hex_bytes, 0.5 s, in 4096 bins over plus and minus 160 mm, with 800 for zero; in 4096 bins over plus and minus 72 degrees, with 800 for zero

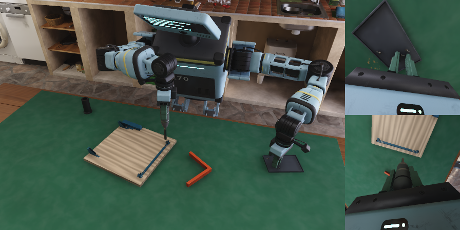R -41 636 849, -4 100 0, 2 0 100, 35. L 435 872 799, -1 100 0, -73 -1 -69, 17. Base. Camera 889, -1 60 80, 100 1 0

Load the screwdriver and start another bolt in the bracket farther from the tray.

800800800800800800C547FC8068067F8809841FFF800800800
